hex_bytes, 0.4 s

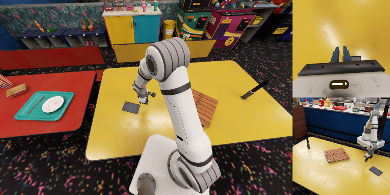R 6 686 433, 24 97 6, -27 12 -96, 13. Base. Head 22 55. Camera 785, 0 82 57, 100 0 0

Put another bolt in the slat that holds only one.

497A138246DD53B8DEE22800800800800800
